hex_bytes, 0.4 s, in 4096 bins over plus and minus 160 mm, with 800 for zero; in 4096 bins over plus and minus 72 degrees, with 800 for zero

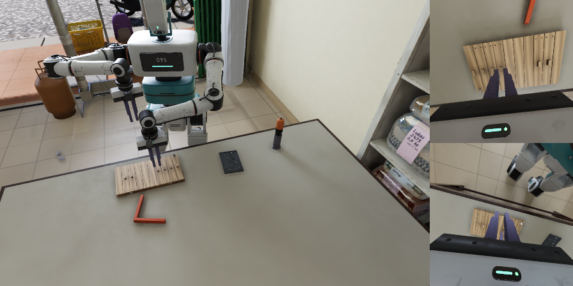R -396 769 1054, 0 100 0, 91 0 41, 15. L -290 930 912, 0 100 -1, -95 0 -30, 14. Base. Camera 1761, -1 66 75, 100 2 0

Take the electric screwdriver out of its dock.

800800800800800800E168037FE7B5800800800E4C800800800
